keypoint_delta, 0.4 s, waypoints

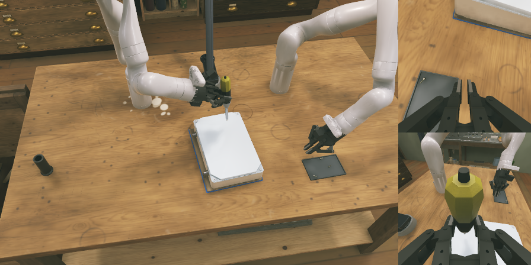R 84 859 838, 81 49 32, 38 -1 -93, 32. L 435 1061 746, -53 85 -6, -37 -16 92, 10. Camera 1131, 0 79 61, 100 0 0

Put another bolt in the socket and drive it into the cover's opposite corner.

R421506530495514481474515543 L511488478552528512565528508
